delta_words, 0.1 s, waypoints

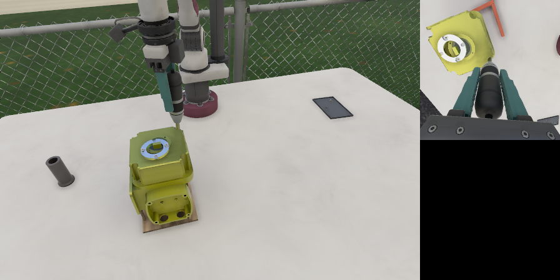R -98 282 469, 2 100 4, 21 -4 98, 35. Camera 561, -2 65 76, 100 4 0

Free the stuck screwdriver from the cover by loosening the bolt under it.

R down 1 near 1 tipaway 2 close 11
